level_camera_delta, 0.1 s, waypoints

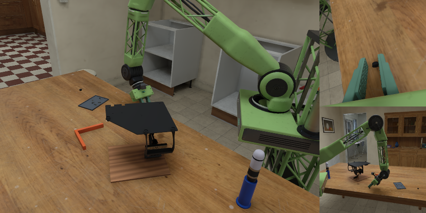R -17 620 1045, 43 71 -56, -80 1 -60, 22. Base. Camera 643, 3 48 88, 100 -5 0

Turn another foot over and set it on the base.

R500500500515498511500 B500500500
